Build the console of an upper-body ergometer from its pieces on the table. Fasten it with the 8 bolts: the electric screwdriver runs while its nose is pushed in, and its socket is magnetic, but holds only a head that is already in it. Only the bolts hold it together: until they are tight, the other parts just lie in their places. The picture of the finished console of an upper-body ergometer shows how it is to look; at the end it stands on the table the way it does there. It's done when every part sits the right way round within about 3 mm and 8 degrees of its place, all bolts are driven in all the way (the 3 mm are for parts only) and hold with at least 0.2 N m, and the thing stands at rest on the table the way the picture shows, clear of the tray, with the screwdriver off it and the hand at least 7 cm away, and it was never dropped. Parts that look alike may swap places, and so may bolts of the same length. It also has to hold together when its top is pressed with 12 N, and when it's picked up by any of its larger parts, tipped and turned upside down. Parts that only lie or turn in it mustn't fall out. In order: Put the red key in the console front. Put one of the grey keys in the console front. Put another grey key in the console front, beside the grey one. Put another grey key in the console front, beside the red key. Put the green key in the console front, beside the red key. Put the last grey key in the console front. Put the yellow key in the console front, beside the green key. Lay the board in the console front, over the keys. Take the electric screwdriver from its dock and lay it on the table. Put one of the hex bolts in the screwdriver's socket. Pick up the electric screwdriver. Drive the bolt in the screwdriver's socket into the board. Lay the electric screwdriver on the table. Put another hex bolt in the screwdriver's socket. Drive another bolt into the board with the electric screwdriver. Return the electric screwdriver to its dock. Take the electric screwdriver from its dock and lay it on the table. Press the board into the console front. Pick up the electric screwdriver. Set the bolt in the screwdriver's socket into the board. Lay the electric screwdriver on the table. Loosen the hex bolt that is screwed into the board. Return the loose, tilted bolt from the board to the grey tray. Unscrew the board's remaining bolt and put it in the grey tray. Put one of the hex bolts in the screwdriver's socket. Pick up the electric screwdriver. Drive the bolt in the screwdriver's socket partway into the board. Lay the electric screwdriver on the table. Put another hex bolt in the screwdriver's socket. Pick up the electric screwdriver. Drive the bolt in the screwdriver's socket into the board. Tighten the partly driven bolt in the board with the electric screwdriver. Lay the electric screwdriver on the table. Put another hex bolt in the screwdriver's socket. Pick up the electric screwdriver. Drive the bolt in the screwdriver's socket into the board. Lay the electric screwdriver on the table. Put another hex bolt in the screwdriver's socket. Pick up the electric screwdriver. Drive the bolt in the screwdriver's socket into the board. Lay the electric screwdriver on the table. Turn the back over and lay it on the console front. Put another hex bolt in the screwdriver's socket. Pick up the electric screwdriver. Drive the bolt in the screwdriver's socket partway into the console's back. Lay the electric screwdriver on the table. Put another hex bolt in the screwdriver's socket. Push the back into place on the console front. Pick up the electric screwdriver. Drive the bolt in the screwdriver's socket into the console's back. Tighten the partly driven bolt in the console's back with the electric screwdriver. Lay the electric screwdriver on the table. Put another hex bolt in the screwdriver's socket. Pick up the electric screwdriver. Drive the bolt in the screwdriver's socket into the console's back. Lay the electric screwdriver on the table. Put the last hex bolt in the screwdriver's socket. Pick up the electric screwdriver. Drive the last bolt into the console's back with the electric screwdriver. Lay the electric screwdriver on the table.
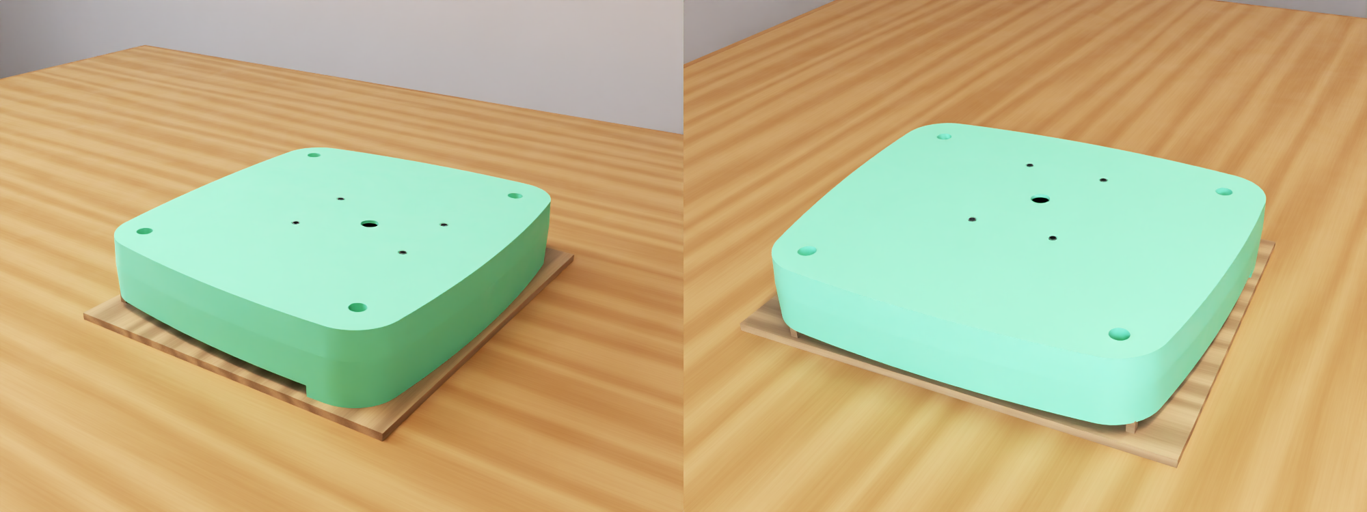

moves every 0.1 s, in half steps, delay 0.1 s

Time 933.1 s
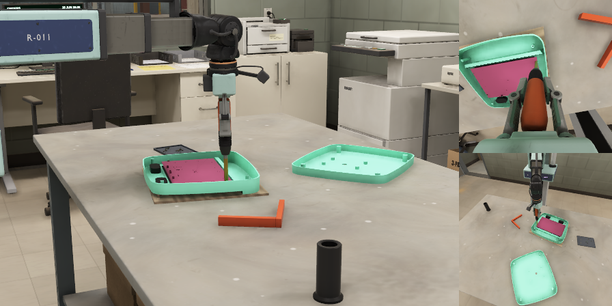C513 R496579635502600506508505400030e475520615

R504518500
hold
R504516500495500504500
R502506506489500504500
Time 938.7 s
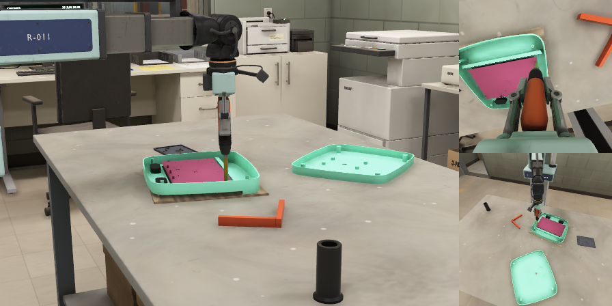C513 R495579636502600502508501400030e475519619

hold
hold
hold
hold
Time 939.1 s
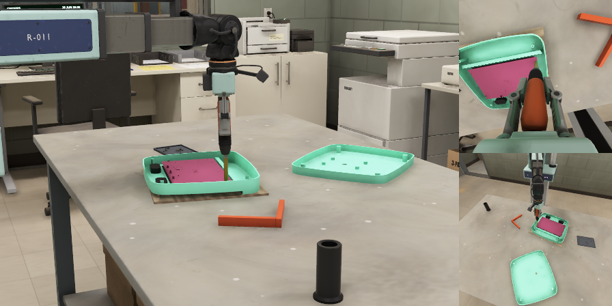C513 R495579636502600502508501400030e475519618

hold
hold
hold
hold
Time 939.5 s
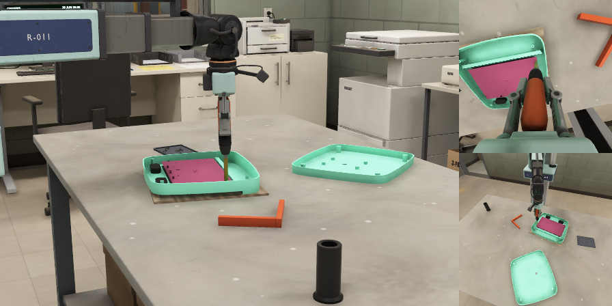C513 R495579636502600502508501400030e475519618

hold
R502508499
R500500500
R500496500
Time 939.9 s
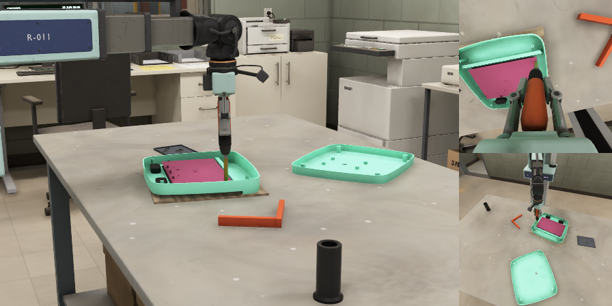C513 R495579636502600502508501400030e475519618

hold
R499504498
R502514499
R502518499
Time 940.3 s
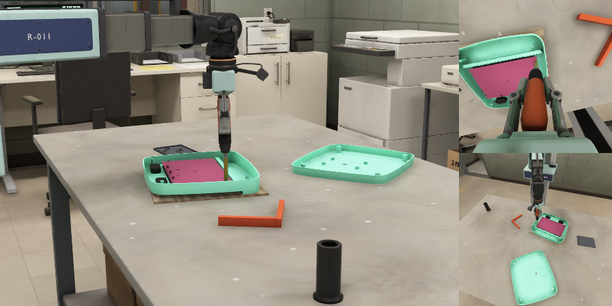C513 R495578636502600501508501400030e475518618

hold
hold
hold
hold
